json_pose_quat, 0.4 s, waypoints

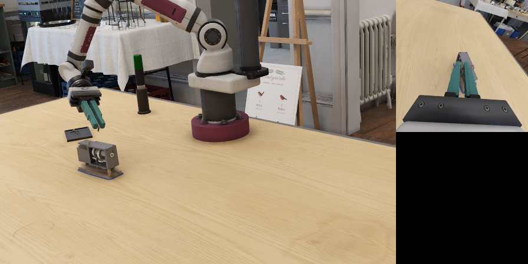R 364 -69 116, 25 86 -45, 97 -19 17, 8. Camera 1064 1154 505, -62 -73 -30, -74 66 -9
{"arm": {"position": [0.364, -0.069, 0.116], "rotation": [0.275, -0.630, -0.574, -0.446], "gripper": 0.008}}

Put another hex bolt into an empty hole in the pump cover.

{"arm": {"position": [0.400, 0.005, 0.122], "rotation": [0.368, -0.618, -0.427, -0.548], "gripper": 0.000}}
